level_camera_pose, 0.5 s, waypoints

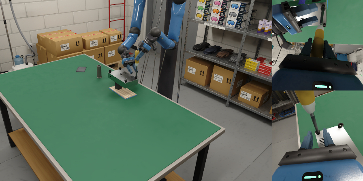R 10 777 1719, 44 48 -76, -87 0 -50, 36. L 22 653 1691, -59 78 -20, 34 1 -94, 39. Base. Camera 965, 2 48 88, 100 -3 0
R502694680544548424413500450036 L505663673441578480534501406039 B500500500

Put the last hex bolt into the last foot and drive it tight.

L506665673441579481534502406000
